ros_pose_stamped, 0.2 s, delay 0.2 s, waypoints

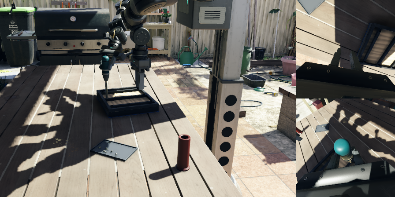R 519 52 206, 33 70 -63, 91 -42 0, 36. L 368 281 181, 0 0 -100, 25 -97 0, 28. Base. Camera 453 1438 543, -10 -93 -34, -99 10 2
right_pose: {position: {x: 0.5194, y: 0.0522, z: 0.2064}, orientation: {x: -0.760, y: -0.488, z: -0.362, w: 0.230}}
right_gripper: {position: 0.0363}
left_pose: {position: {x: 0.3677, y: 0.2809, z: 0.1811}, orientation: {x: 0.992, y: 0.126, z: -0.002, w: 0.000}}
left_gripper: {position: 0.0284}
base: {forward: 0.0000, left: 0.0000, turn_left: 0.000}

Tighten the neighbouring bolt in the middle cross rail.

right_pose: {position: {x: 0.5198, y: 0.0518, z: 0.2052}, orientation: {x: -0.763, y: -0.489, z: -0.356, w: 0.227}}
right_gripper: {position: 0.0004}
left_pose: {position: {x: 0.3679, y: 0.2799, z: 0.1809}, orientation: {x: 0.992, y: 0.124, z: 0.002, w: -0.002}}
base: {forward: 0.0001, left: 0.0000, turn_left: -0.001}
